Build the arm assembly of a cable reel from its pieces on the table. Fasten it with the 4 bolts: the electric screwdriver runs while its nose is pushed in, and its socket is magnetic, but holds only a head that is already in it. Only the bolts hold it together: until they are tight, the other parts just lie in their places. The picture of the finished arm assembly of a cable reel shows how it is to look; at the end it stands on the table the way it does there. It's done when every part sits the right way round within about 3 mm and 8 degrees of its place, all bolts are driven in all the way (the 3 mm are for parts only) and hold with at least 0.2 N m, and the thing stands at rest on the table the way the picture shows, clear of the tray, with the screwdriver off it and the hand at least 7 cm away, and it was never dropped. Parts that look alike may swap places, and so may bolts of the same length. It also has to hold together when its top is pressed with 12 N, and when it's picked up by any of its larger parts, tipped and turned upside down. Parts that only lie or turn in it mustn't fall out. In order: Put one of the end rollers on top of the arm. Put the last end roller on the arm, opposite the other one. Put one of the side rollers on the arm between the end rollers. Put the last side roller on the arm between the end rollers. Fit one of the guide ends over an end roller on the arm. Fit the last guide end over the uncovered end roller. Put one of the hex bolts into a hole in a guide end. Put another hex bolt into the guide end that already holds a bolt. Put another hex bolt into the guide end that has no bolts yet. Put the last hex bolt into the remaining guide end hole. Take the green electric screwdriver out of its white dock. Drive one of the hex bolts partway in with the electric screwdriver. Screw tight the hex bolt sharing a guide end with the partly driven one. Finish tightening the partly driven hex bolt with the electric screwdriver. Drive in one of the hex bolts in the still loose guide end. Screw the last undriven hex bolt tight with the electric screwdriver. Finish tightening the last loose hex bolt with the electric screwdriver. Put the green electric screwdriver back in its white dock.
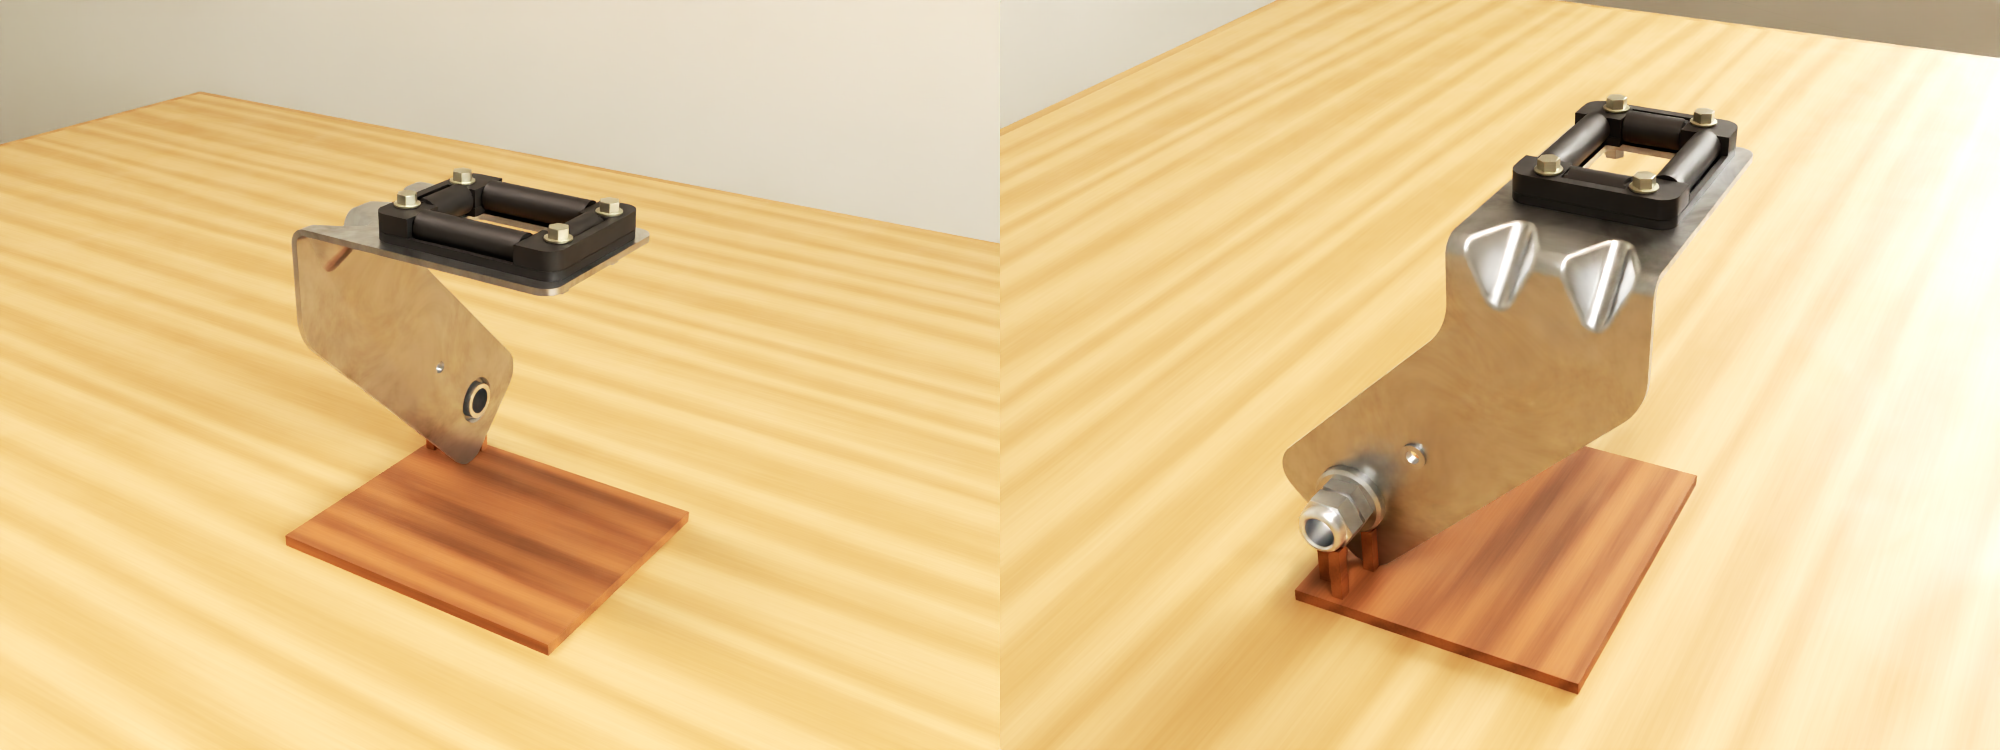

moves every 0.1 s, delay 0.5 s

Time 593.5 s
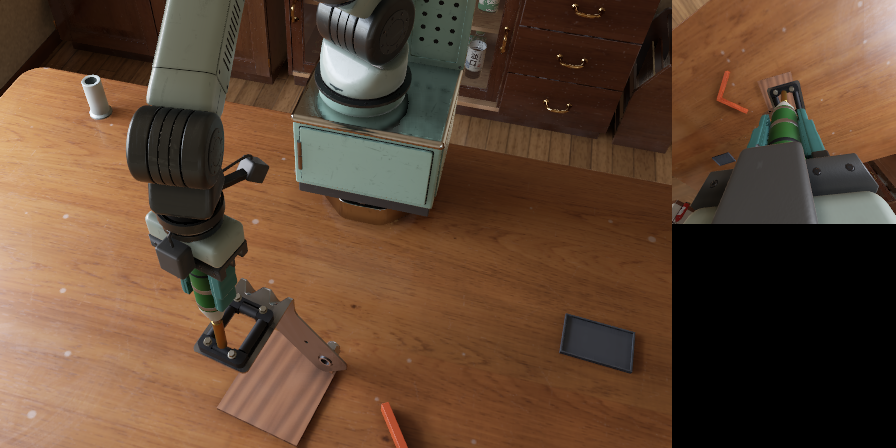C550 R464672365500600499414500551038e478584441

R500500500
R500501500
hold
R500500500
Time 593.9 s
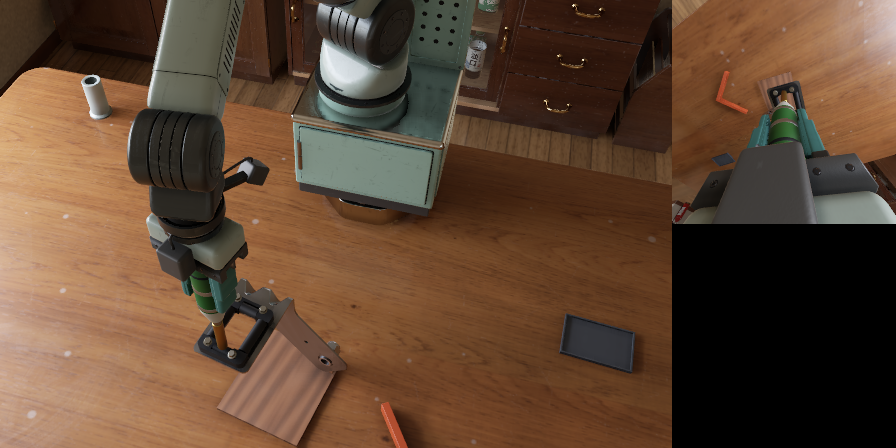C550 R464672365500600499414500551038e478584441

R500500500
R500501500
hold
R500499500
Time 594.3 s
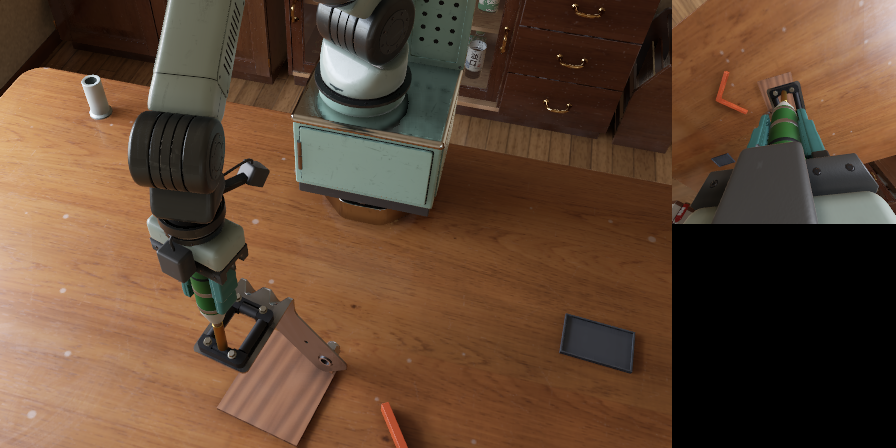C550 R464673365500600499414500551038e478584441

hold
hold
hold
hold
hold
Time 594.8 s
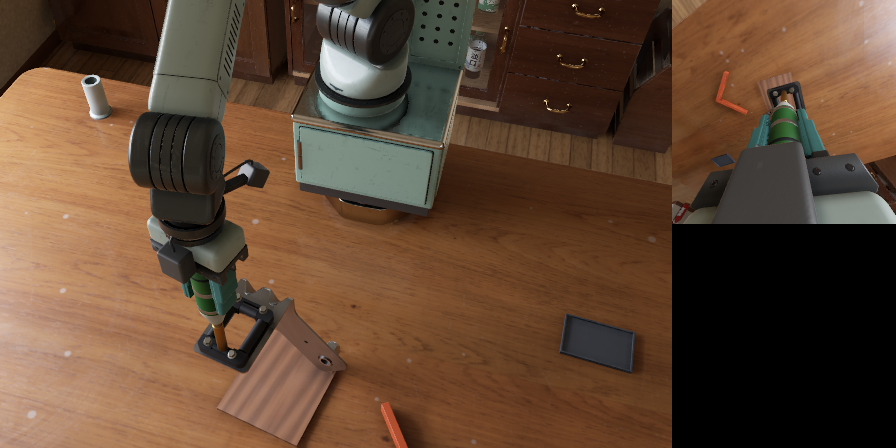C550 R464673365500600499414500551038e478584441

hold
hold
R500498500
R500496500
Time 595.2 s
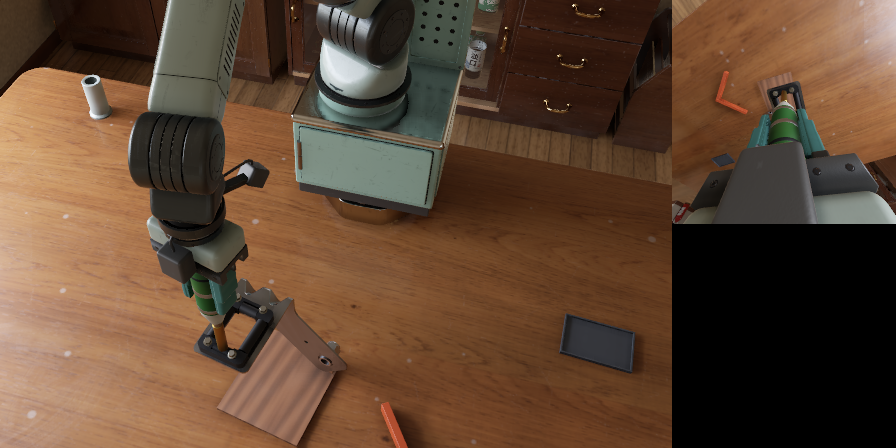C550 R464673365500600499414500551038e478584441

R500494500
R500492500
R501491500
R504491497
R508492493
R508496493
R506500495
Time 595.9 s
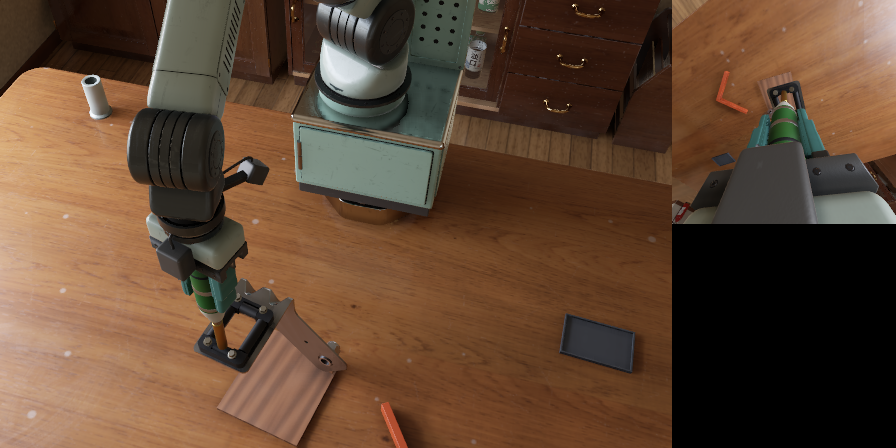C550 R464672365500600499414500551038e478584441

R504502497
R502503498
R500503499
R500502500
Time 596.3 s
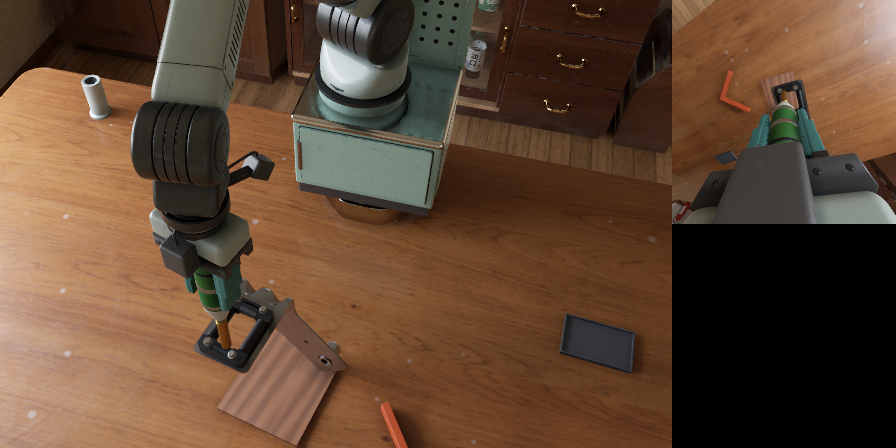C550 R466668363500600499414500551038e479583440

R500501500
R500501500
R500502500
hold
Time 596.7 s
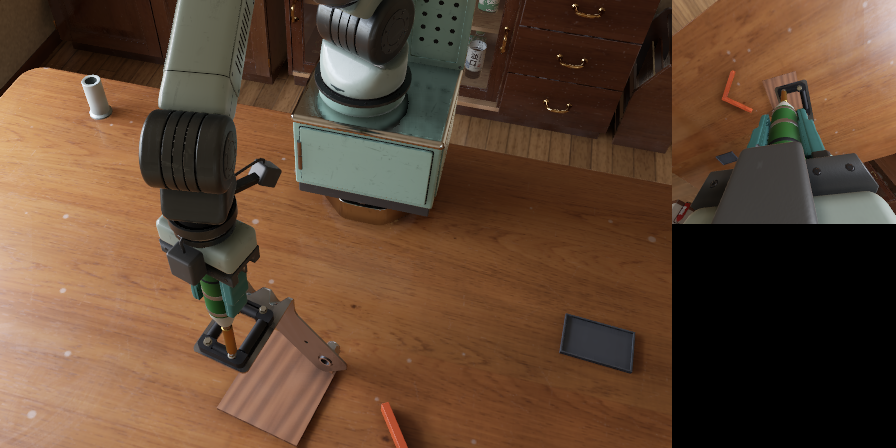C550 R468670362500600499414500551038e480584439

R501503501
R501504501
hold
hold
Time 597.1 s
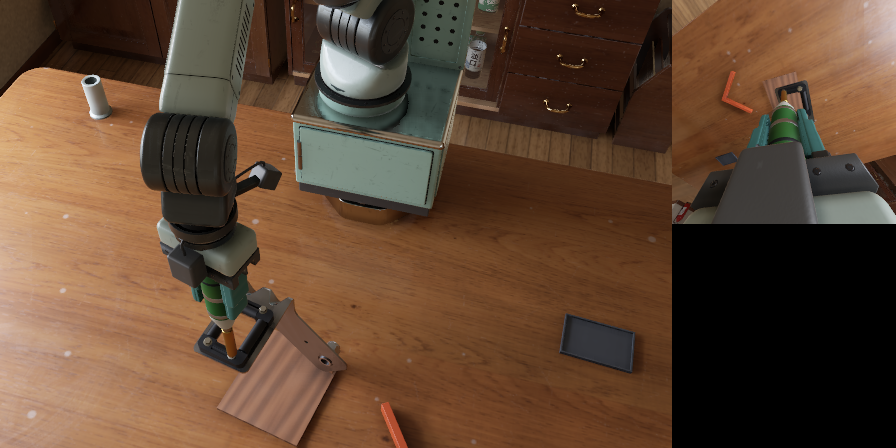C550 R468670362500600498414500551038e480584439

R501503501
hold
hold
R501502501
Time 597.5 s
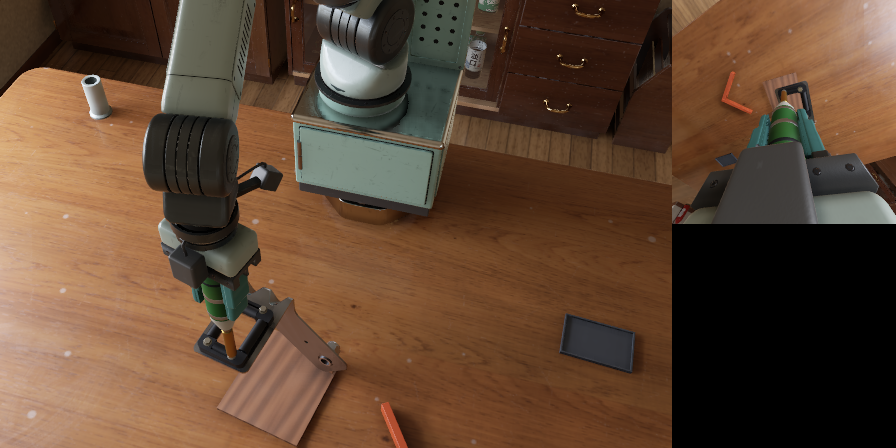C550 R468671362499600498414500551038e480584439

hold
R501501501
hold
hold
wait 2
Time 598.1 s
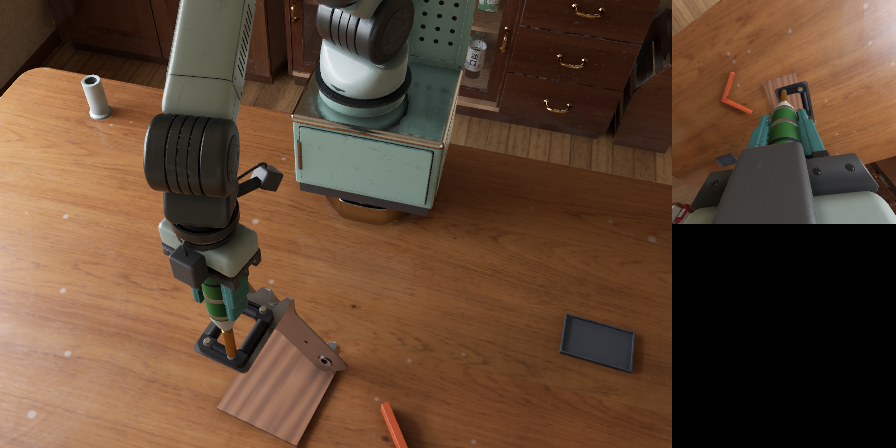C550 R468671362499600498414500551038e480584439

hold
hold
R501501501
R501500501
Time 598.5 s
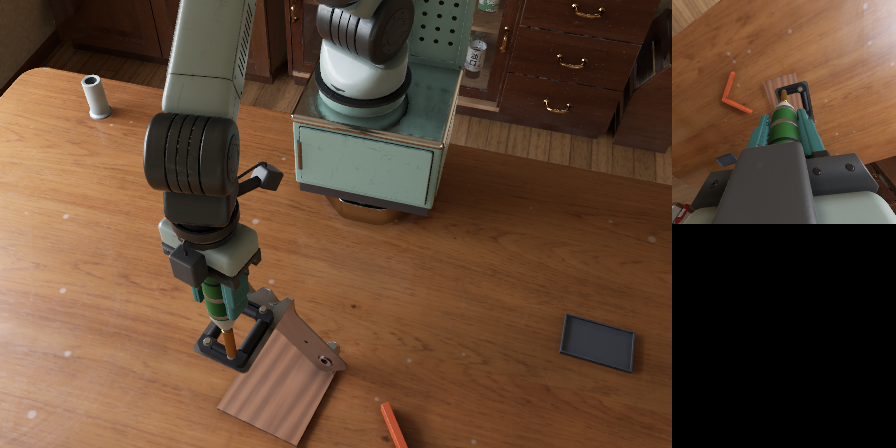C550 R468671362499600498414500551038e480584439

R501499501
R501499501
R500499500
hold
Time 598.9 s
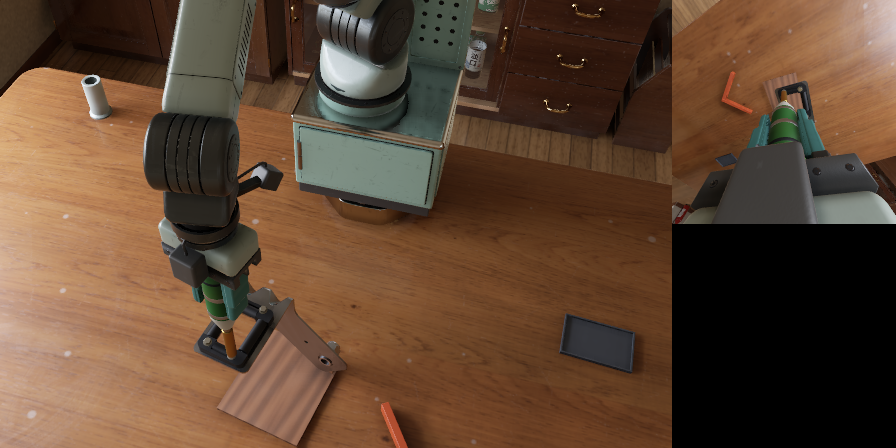C550 R468671362499600498414500551038e480584439

R499499499
R498499498
hold
R500501500
